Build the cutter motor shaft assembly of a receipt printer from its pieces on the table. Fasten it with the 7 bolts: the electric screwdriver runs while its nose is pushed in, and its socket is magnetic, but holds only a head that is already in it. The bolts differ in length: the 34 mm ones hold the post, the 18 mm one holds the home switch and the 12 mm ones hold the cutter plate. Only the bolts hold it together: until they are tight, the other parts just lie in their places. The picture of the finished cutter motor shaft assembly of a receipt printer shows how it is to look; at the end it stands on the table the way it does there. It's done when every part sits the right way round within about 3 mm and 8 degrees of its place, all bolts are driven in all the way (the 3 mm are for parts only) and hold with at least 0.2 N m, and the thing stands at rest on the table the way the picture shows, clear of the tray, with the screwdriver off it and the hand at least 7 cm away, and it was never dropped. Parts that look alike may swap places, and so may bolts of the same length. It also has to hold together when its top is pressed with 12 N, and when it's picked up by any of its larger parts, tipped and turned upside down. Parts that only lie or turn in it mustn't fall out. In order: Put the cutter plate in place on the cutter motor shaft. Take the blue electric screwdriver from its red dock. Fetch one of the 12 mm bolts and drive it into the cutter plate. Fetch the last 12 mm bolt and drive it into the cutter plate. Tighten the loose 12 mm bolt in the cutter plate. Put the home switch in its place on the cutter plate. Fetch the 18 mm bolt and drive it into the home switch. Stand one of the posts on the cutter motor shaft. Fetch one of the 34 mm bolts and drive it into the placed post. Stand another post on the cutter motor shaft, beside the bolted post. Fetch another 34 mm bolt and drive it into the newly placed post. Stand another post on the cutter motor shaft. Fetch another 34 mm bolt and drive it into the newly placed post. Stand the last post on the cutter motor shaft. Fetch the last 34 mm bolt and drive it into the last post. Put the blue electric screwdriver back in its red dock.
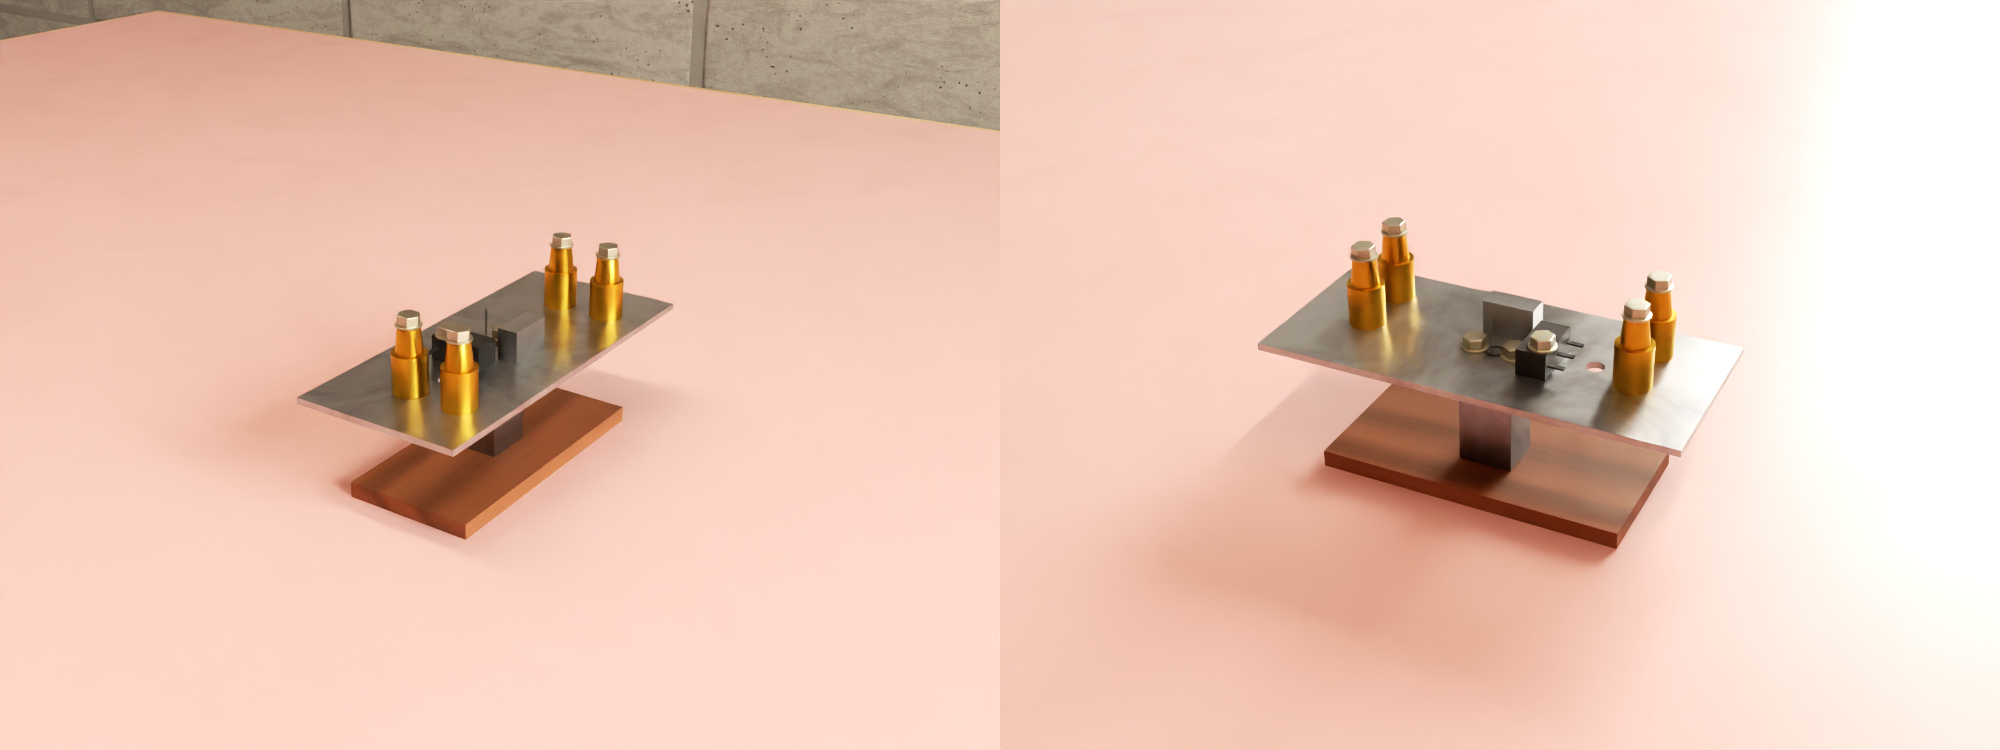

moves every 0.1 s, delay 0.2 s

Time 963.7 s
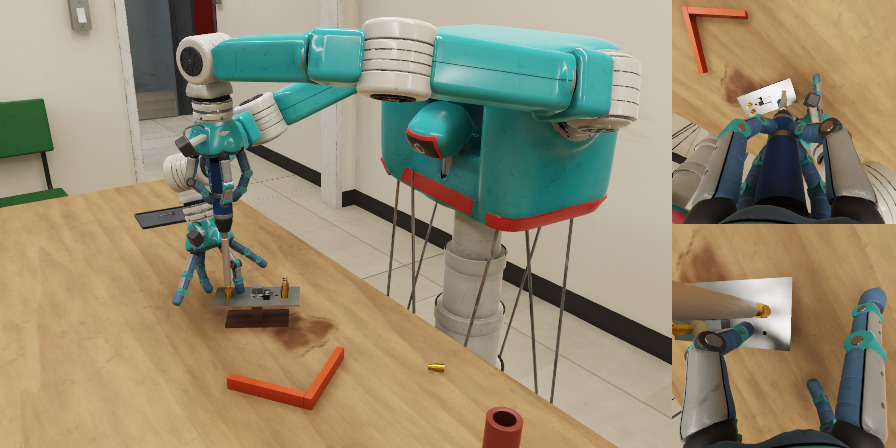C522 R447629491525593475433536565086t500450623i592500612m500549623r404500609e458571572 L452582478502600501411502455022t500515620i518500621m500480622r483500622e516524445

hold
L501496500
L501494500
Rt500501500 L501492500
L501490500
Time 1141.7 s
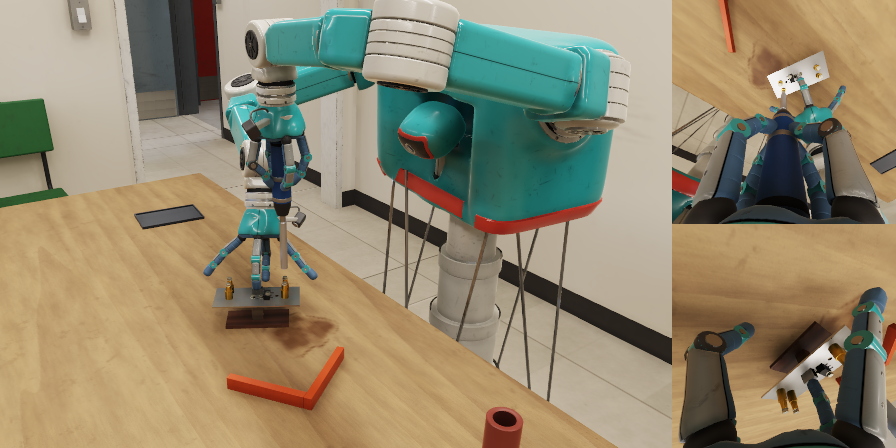C522 R464626492499594465496465406086t500451623i592500612m500550623r404500608e452563581 L475577483502600503409503459022t500515620i519500621m500480622r483500622e517517424

hold
hold
hold
hold
Rm500497500
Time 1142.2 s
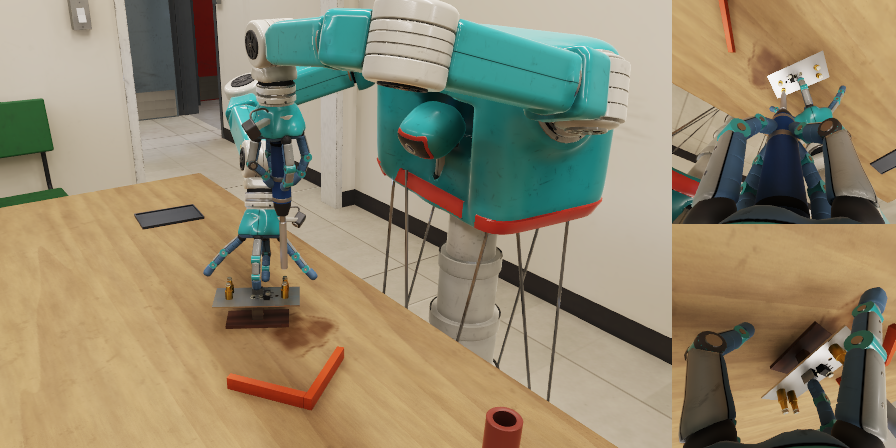C522 R464626492499594466496466406086t500451623i592500612m500550623r404500608e452563581 L475577483502600503409503459022t500515620i519500621m500480622r483500622e517517424

Rm500497501
hold
Rm500497501
hold
hold
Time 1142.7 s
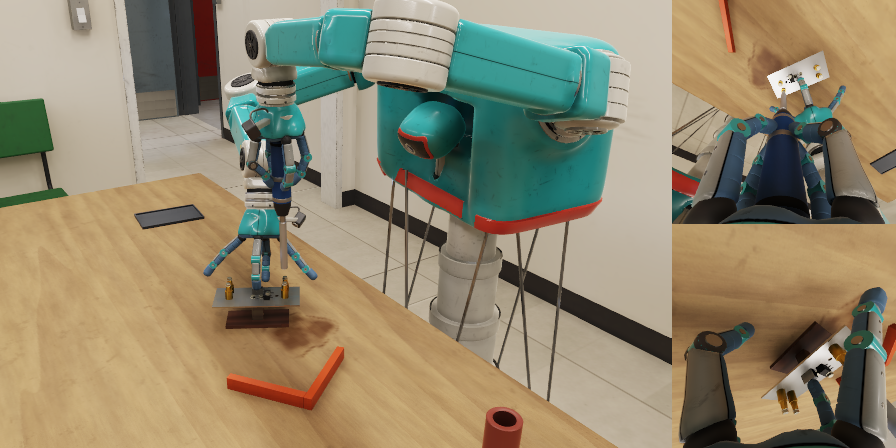C522 R464626492499594466496466406086t500451623i592500612m500550623r404500608e452563581 L475577483502600503409503459022t500515620i519500621m500480622r483500622e517517424

hold
Li462501469
R500499501 Li462501469
R501495501 Li462501469
R501490501 Li462501469r539501466
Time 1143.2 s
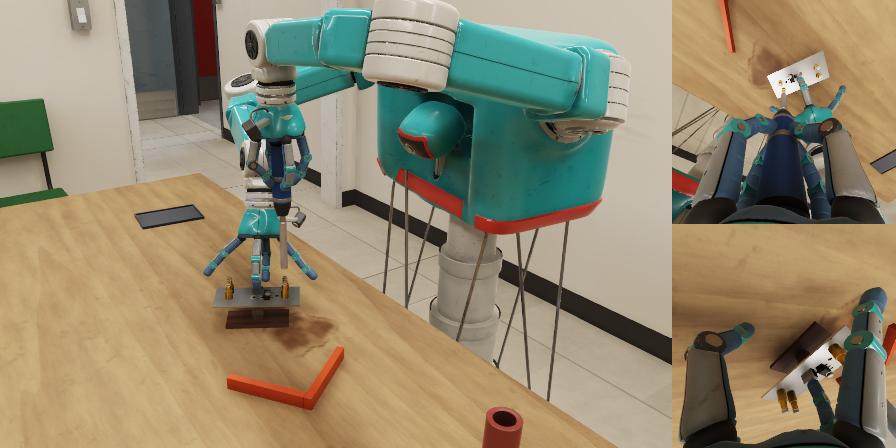C522 R464626492499594465496465406086t500451623i592500612m500550623r404500608e452563581 L475577483502600503409503459022t500515620i519500621m500480622r483500622e517517424

R501484500 Li462501469r539501466
R501484500m500501500 Li462501469r539501466
R501491500 L501497501i462501469r539501466
Li462501469r539501466
Li462501469r539501466
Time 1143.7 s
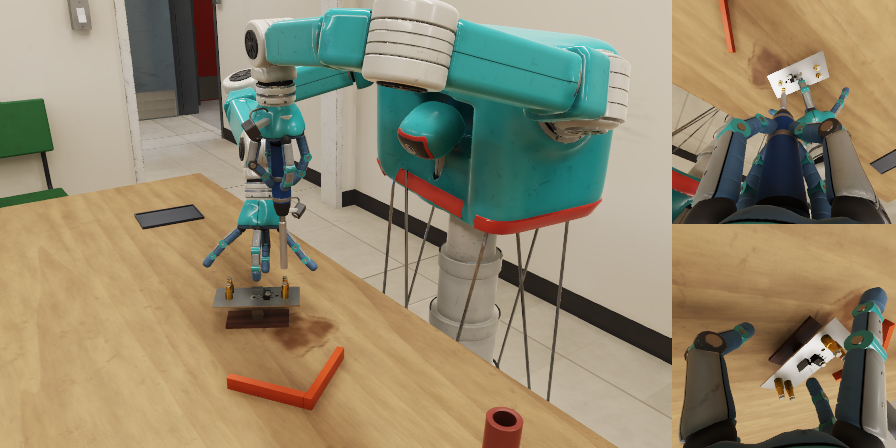C522 R464621492500594466496466406083t500451623i592500612m500548624r404500608e451560581 L475577483502600503409503459022t500515620i519500621m500480622r483500622e517517424

Li462501469r539501466
Li462501469r539501466
Li462501469r539501466
Li462501469r539501466
L501498500i462501469r539501466
L505497494i462501469r539501466
L511495486i462501469r539501466
L519494474i462501469r539501466
L526493464i462501469r539501466
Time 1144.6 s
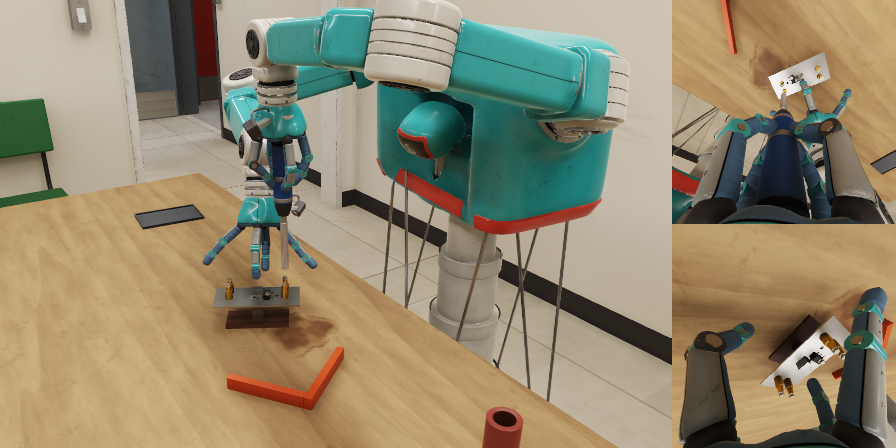C522 R464621492500594466496466406085t500451623i592500612m500549624r404500608e451560581 L476576481502600502409503459022t500515620i519500621m500480622r483500622e518517423

L529493457i462501469r539501466
L530492455i462501469r539501466
L531492455i462501469r539501466
L531492456i462501469r539501466
L530491457i462501469r539501466
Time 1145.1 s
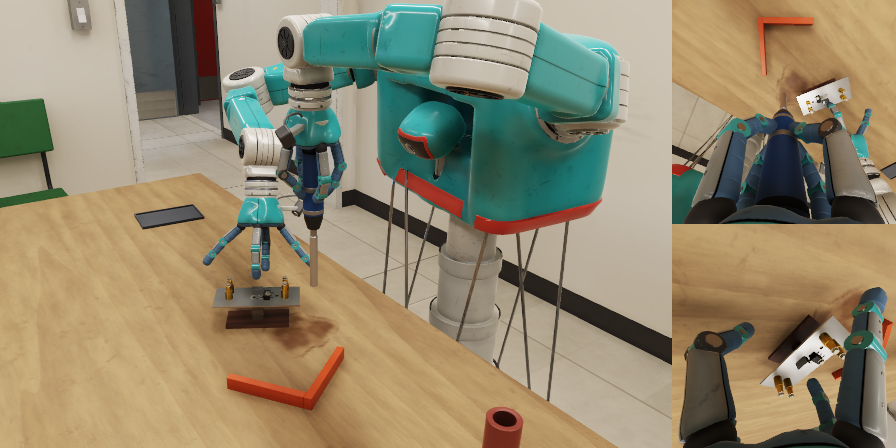C522 R464621492500594466496467406085t500451623i592500612m500549624r404500608e451560581 L490573460502600503409503459022t500515620i519500621m500480622r483500622e533515404

L531490457i462501469r539501466
L531490456i462501469m499539469r539501466
L532490456499500500500i462501469m499539469r539501466
L531490456i462501469m499539469r539501466
L530491456i462501469r539501466
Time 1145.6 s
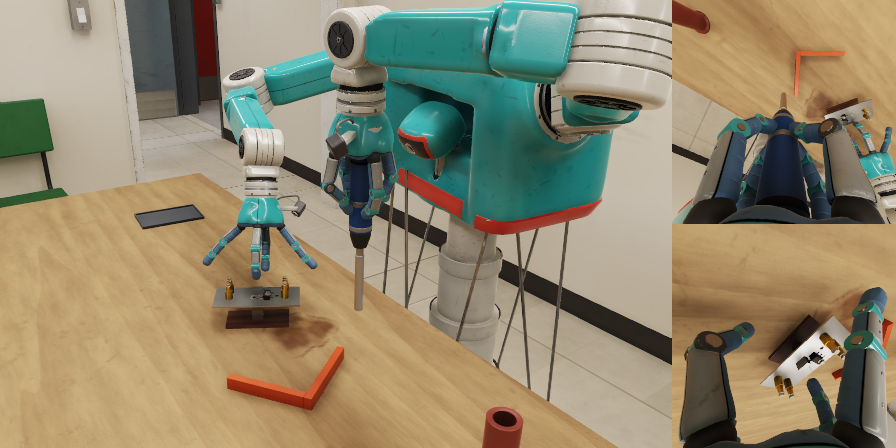C522 R464621492500594467496467406085t500451623i592500612m500549624r404500608e451560581 L507570435502600503409502459022t500515620i519500621m500480622r483500622e559515389

L530490456i462501469m499539469r539501466
L530490456i462501469m499539469r539501466
L530491456i462501469m499538469r539501466
L531492456i462501469m499538469r539501466
L532491456i462501469m499538469r539501466
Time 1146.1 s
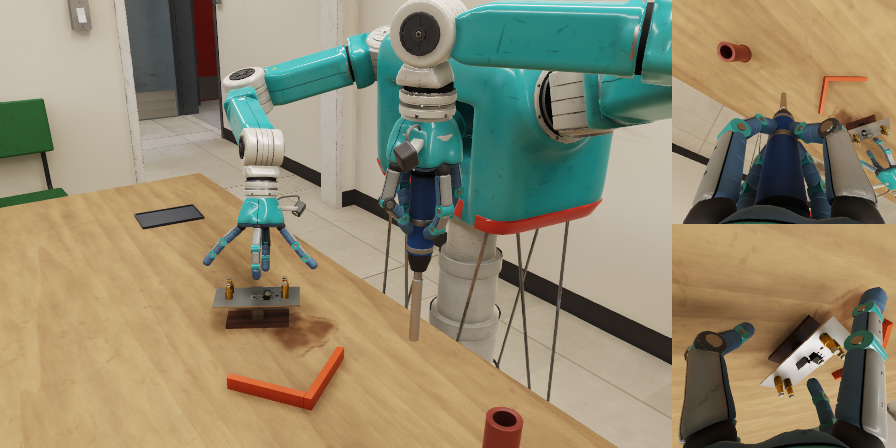C522 R464621492500594467496467406085t500451623i592500612m500549624r404500608e451560581 L523566411501600502409502459022t500515620i519500621m500480622r483500622e588514385

L532491456i462501469m499538469r539501466
L528491460i462501469m499538469r539501466
L523492467i462501469m499538469r539501466
L515496477i462501469m499538469r539501466
L509500487i462501469m499538469r539501466
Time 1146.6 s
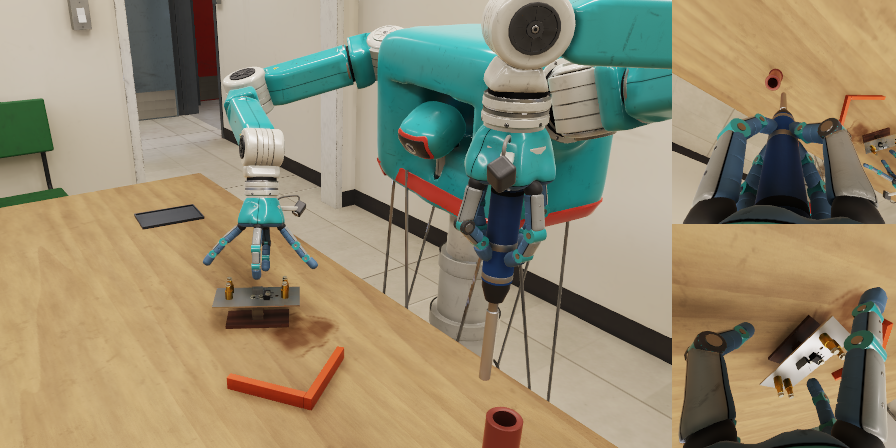C522 R464621492500594467496467406085t500451623i592500612m500549624r404500608e451560581 L539563388501600502409502459021t500515620i519500621m500480622r483500622e609513390

L504500494i462501469m499538469r539501466
Li462501469m499538469r539501466
Li462501469m499538469r539501466
L501498501i462501469m499538469r539501466
Li462501469m499538469r539501466
Li462501469m499538469r539501466
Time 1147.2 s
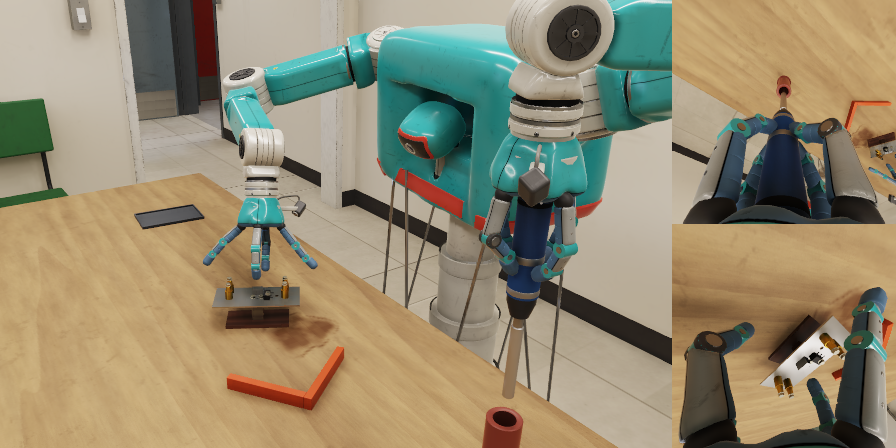C522 R464621492500594467496467406085t500451623i592500612m500549624r404500608e451560581 L542563382502600502409502459021t500515620i519500621m500480622r483500622e613513391

Li462501469m499538469r539501466
Li462501469m499538469r539501466
Li462501469m499538469r539501466
Li462501469m499538469r539501466
Li462501469m499538469r539501466
Li462501469m499538469r539501466
Li462501469m499538469r539501466
Li462501469m499538469r539501466
Li462501469m499538469r539501466
Li462501469m499538469r539501466
L501500501i462501469m499538469r539501466
L501507501i462501469m499538469r539501466
L501518501i462501469m499538469r539501466
L500531501i462501469m499538469r539501466
L500538501i462501469m499538469r539501466
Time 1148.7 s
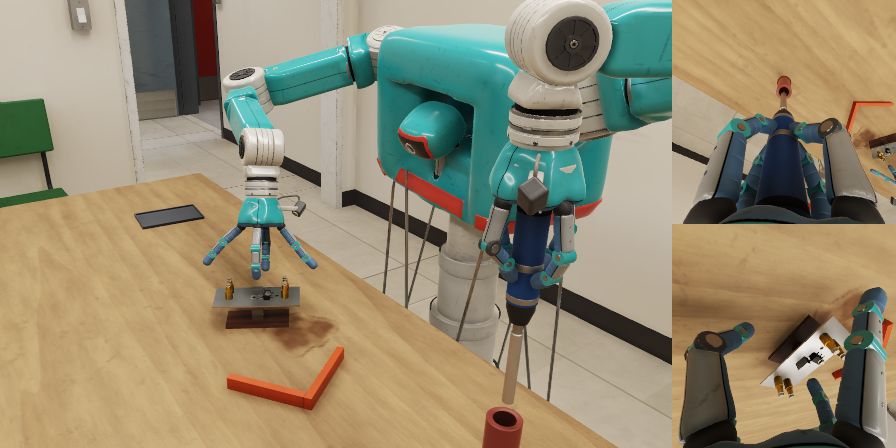C522 R464621492500594467496467406085t500451623i592500612m500549624r404500608e451560581 L542566382502600502409502459021t500515620i519500621m500480622r483500622e613513391

L501537500i462501469m499538469r539501466
L502531501i462501469m499538469r539501466
L502520502500500501500i462501469m499538469r539501466
L501510502i462501469m499538469r539501466
L501503501i462501469m499538469r539501466
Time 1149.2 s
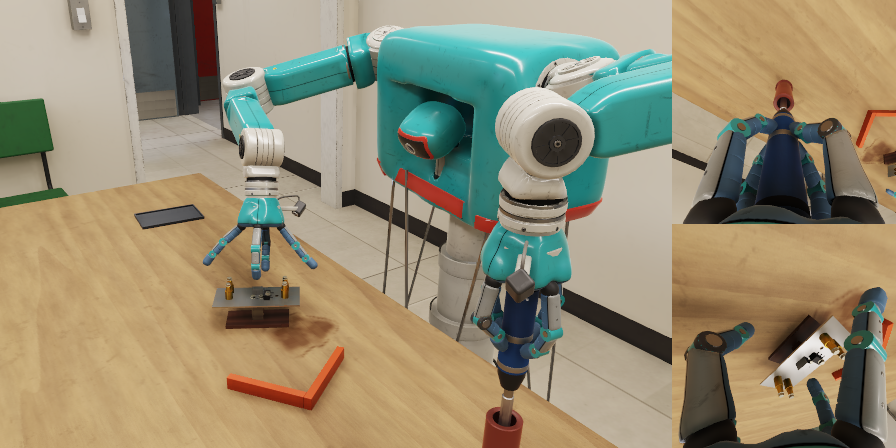C522 R464621492500594467496467406085t500451623i592500612m500549624r404500608e451560581 L542586383502600502409502459021t500515620i519500621m500481622r483500622e612515390

Li462501469m499538469r539501466
Li462501469m499538469r539501466
Li462501469m499538469r539501466
Li462501469m499538469r539501466
Li462501469m499538469r539501466
Li462501469m499538469r539501466
Li462501469m499538469r539501466
Li462501469m499538469r539501466
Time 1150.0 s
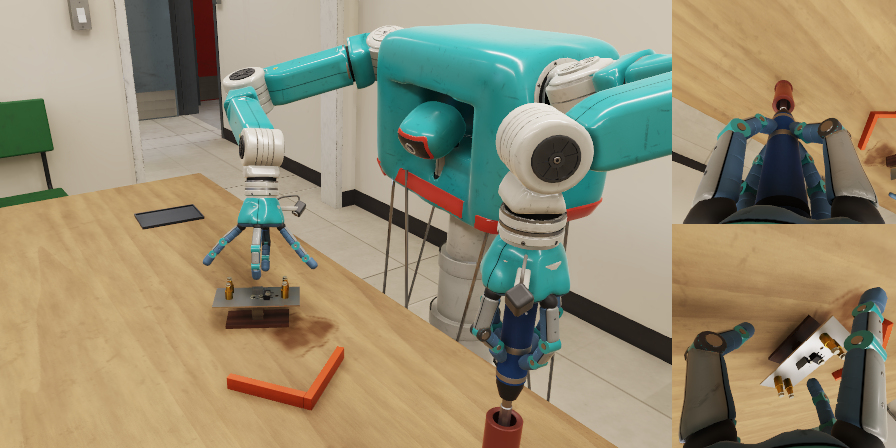C522 R464621492500594467496467406085t500451623i592500612m500549624r404500608e451560581 L542588383501600502409502459021t500515620i519500621m500481622r483500622e612516390

Li462501469m499538469r539501466
Li462501469m499538469r539501466
Li462501469m499538469r539501466
Li462501469m499538469r539501466
Li462501469m499538469r539501466
Li462501469m499538469r539501466
Li462501469m499538469r539501466
Li462501469m499538469r539501466
L500500500i462501469m499538469r539501466
L500507500i462501469m499538469r539501466
L501512500i462501469m499538469r539501466
L501511500i462501469m499538469r539501466
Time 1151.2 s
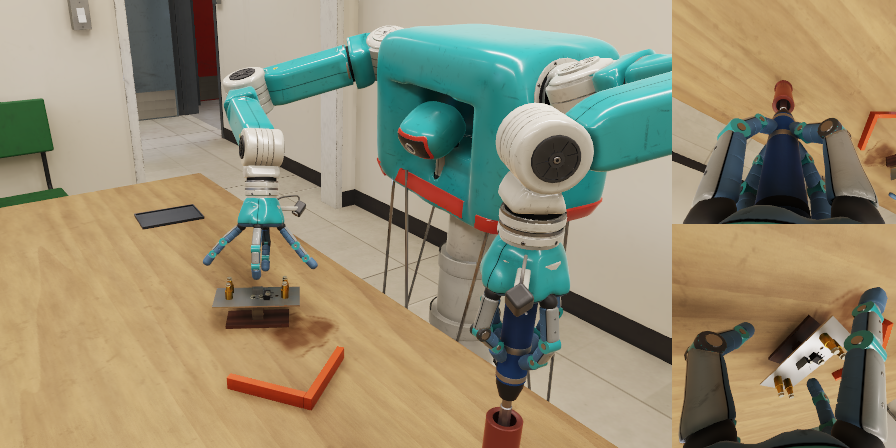C522 R464621492500594467496467406085t500451623i592500612m500549624r404500608e451560581 L542589383501600502409502459021t500515620i519500621m500481622r483500622e611516390

L501508500i462502469m499538469r539501466
L501505500i462502469m499538469r539501466
L501503500i462502469m499538469r539501466
L500503501i462502469m499538469r539501466
L500503501i462502469m499538469r539501466
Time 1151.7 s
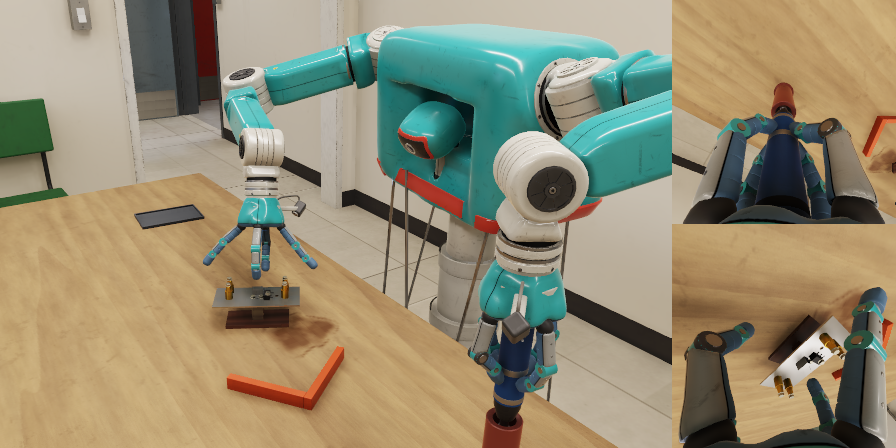C522 R464621492500594467496467406085t500451623i592500612m500549624r404500608e451560581 L542595382501600502409502459021t500515620i519500621m500481622r483500622e610517389

L500503501i462502469m499538469r539502466
L501501501i462502469m499538469r539502466
L501499501i462502469m499538469r539502466
Li462502469m499538469r539502466
Li462502469m499538469r539502466
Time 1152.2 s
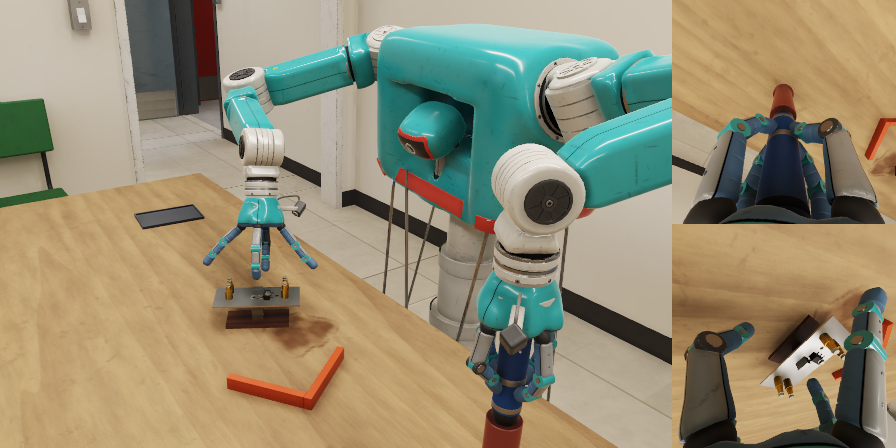C522 R464621492500594467496467406085t500451623i592500612m500549624r404500608e451560581 L542598382501600502409502459021t500515620i519500621m500481621r483500622e609518388

Li462502469m499538469r539502466
Lt500477484i463502471m499537471r538502468
L501499501t500488493i479501489m499521489r521501488
Lt500501500i499500500m500501500r501500500
Lt500502500i501500500m500499500r499500500
Lt500502500i502500500m500497500r498500500
Lt500503500i503500500m500497500r497500500
Lt500510501i509500500m500491500r489500500
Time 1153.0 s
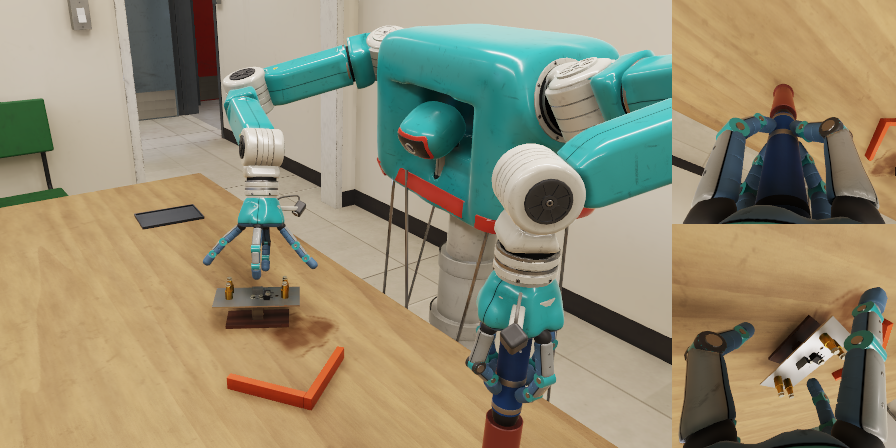C522 R464621492500594467496467406085t500451623i592500612m500549624r404500608e451560581 L542598383501600502409502459025t500518621i521500622m500479622r481500623e609518388

Lt500517502i517500501m500486501r483500500
Li513500501
hold
Lr496500500
hold
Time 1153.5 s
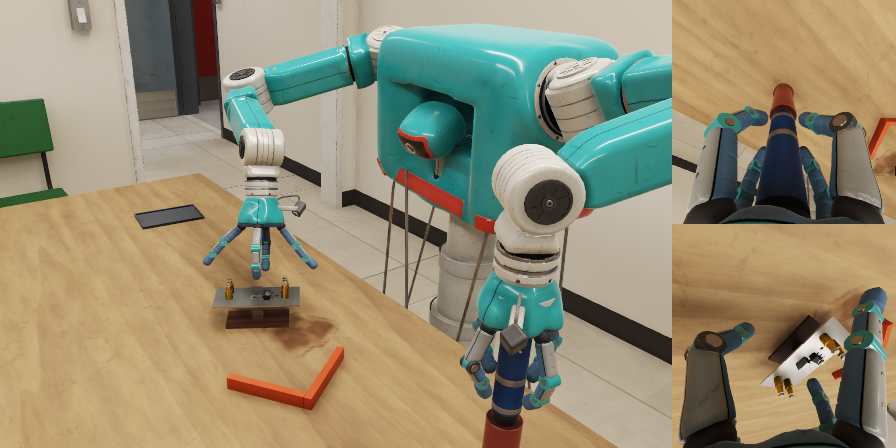C522 R464621492500594467496467406085t500451623i592500612m500549624r404500608e451560581 L542598383501600502409502459052t500532622i534500623m500467623r467500623e609518388

Lt500501500
hold
hold
hold
hold
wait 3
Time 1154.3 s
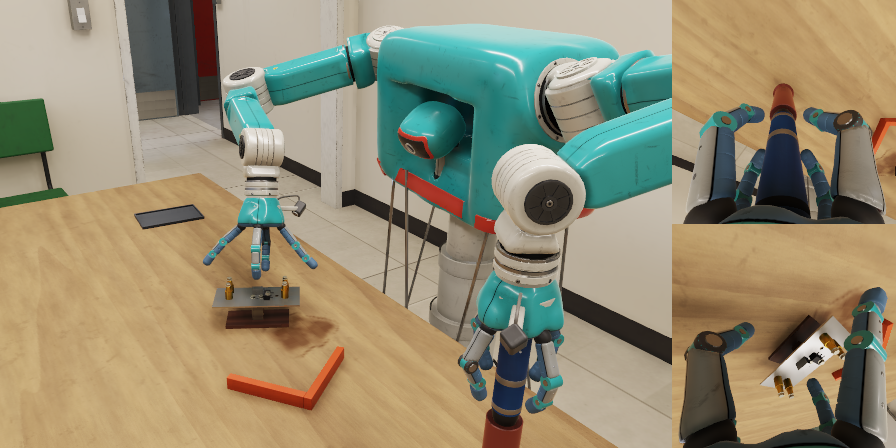C522 R464621492500594467496467406085t500451623i592500612m500549624r404500608e451560581 L542598383501600502409502459059t500536623i536500623m500464623r463500623e609518388

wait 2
Lt500502500i502500500m500497500r498500500
R498497506501499501500 L500492501t500511500i511500500m500489500r489500500
R494494514502499500500 L501483501t500515500i515500500m500485500r485500500
R488491525504500500500 L501469500500501500500
R483488536507500500500 L500458500t500507500r492500500
R481486541508500500500 L499456500500500500500
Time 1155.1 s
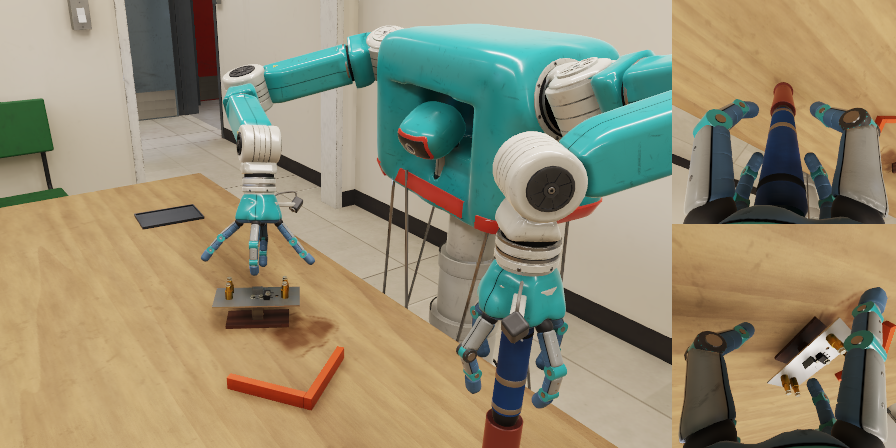C522 R462620497500595469497469405085t500451623i592500612m500549624r404500608e451558583 L542593383501600502409502459081t500547623i546500623m500454623r453500623e610517389

R480486542509500500500 L499460500
R478486545509500500500 L500469500
R478485545509500499500 L501479500
R478484545509500499500 L501488501
R478485544509500500500e505479526
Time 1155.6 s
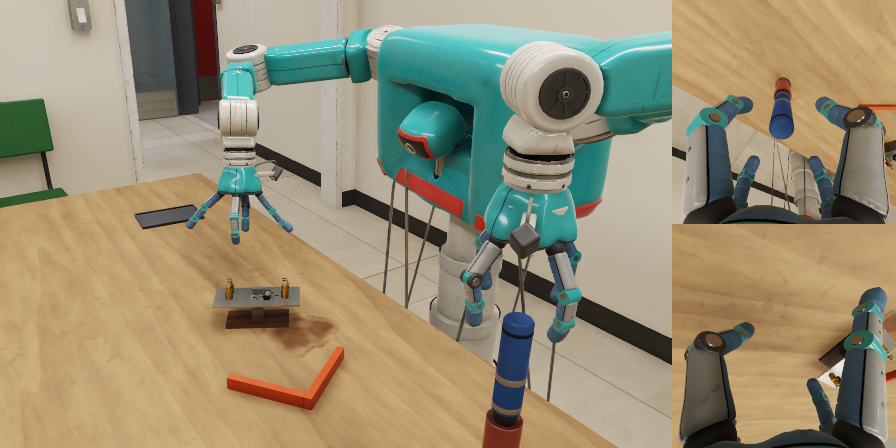C522 R451613520500599484496484401085t500451623i592500612m500549624r404500608e450549599 L542574383501600502409502459089t500552623i551500623m500449623r448500623e613514391

R481487540508500500500
R485490533507500500500
R490492524505500500500
R494493516504500500500
R497495508
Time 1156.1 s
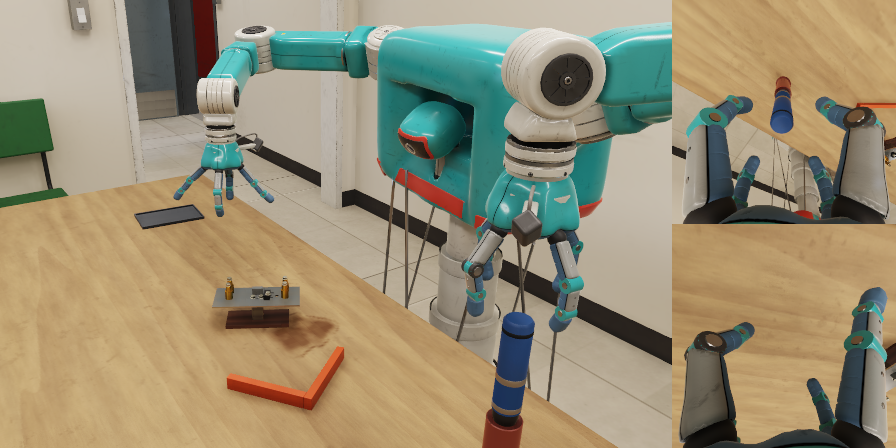C522 R441607541500600498496498400085t500451623i592500612m500549624r404500608e453540613 L542572383501600502409502459090t500552623i551500623m500449623r448500623e613514391

R499497503
hold
hold
hold
hold
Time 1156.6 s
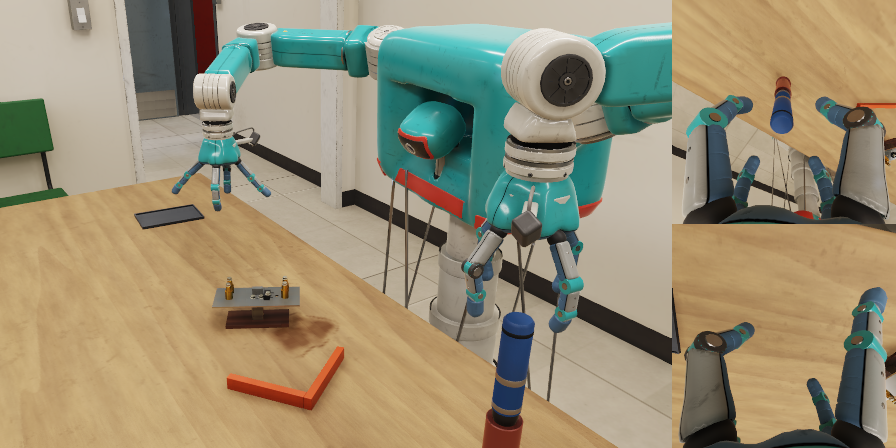C522 R439606544501600500497501400085t500451623i592500612m500549624r404500608e454539615 L542572383501600502409502459090t500552623i551500623m500449623r448500623e613514391

hold
hold
hold
hold
hold
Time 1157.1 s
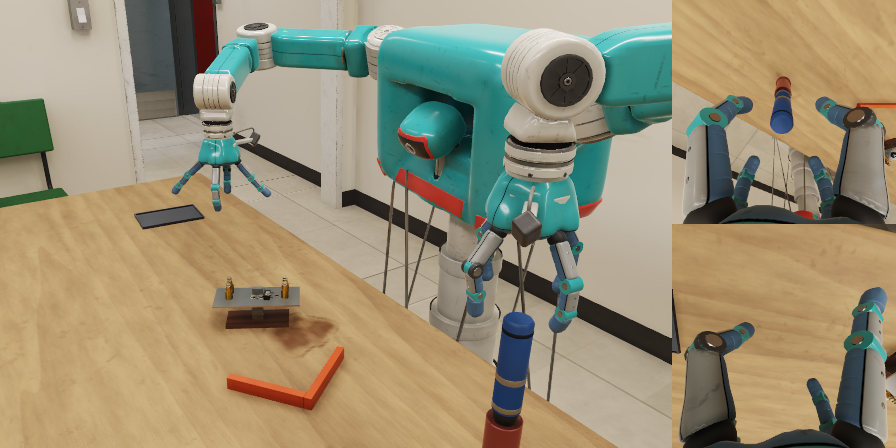C522 R440606544501600501497501400085t500451623i592500612m500549624r404500608e454539615 L542572383501600502409502459090t500552623i551500623m500449623r448500623e613514391

done
